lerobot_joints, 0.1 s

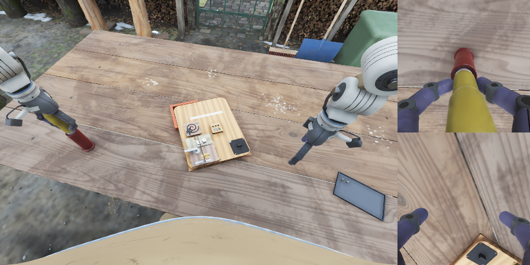R joints 109 47 -125 117 -65 1 17, 337 -323 117, -1 0 -100, -77 64 0, 90, tips 0 -53 146, 0 53 147. L joints 112 50 -130 86 -67 15 23, 410 443 139, -1 0 -100, 18 98 0, 24, tips 0 22 144, 0 -19 144. Torso joints 504. Base. Head 0 57. Camera 91 0 600, 54 0 -84, 0 -100 0
{"right_j1.pos": 108.7, "right_j2.pos": 46.9, "right_j3.pos": -124.9, "right_j4.pos": 117.4, "right_j5.pos": -65.0, "right_j6.pos": 0.8, "right_j7.pos": 17.0, "right_grip.pos": 71, "right_thumb_x.pos": 0.0, "right_thumb_y.pos": -53.5, "right_thumb_z.pos": 145.9, "right_index_x.pos": 0.0, "right_index_y.pos": 53.1, "right_index_z.pos": 146.5, "left_j1.pos": 111.9, "left_j2.pos": 50.3, "left_j3.pos": -130.0, "left_j4.pos": 85.8, "left_j5.pos": -67.3, "left_j6.pos": 14.6, "left_j7.pos": 23.2, "left_grip.pos": 19, "left_thumb_x.pos": 0.0, "left_thumb_y.pos": 22.3, "left_thumb_z.pos": 143.7, "left_index_x.pos": 0.0, "left_index_y.pos": -18.7, "left_index_z.pos": 143.6, "t1.pos": 503.8, "forward.pos": 0.0, "left.pos": 0.0, "turn_left.pos": 0.0, "pan.pos": -0.1, "tilt.pos": 57.0}

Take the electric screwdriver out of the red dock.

{"right_j1.pos": 108.7, "right_j2.pos": 46.9, "right_j3.pos": -124.9, "right_j4.pos": 117.4, "right_j5.pos": -65.0, "right_j6.pos": 0.8, "right_j7.pos": 17.0, "right_grip.pos": 71, "right_thumb_x.pos": 0.0, "right_thumb_y.pos": -53.4, "right_thumb_z.pos": 146.0, "right_index_x.pos": 0.0, "right_index_y.pos": 52.8, "right_index_z.pos": 146.5, "left_j1.pos": 111.7, "left_j2.pos": 50.3, "left_j3.pos": -130.0, "left_j4.pos": 85.6, "left_j5.pos": -67.1, "left_j6.pos": 14.6, "left_j7.pos": 23.1, "left_grip.pos": 35, "left_thumb_x.pos": 0.0, "left_thumb_y.pos": 31.1, "left_thumb_z.pos": 146.8, "left_index_x.pos": 0.0, "left_index_y.pos": -32.0, "left_index_z.pos": 147.7, "t1.pos": 503.8, "forward.pos": 0.0, "left.pos": 0.0, "turn_left.pos": 0.0, "pan.pos": -0.1, "tilt.pos": 57.0}
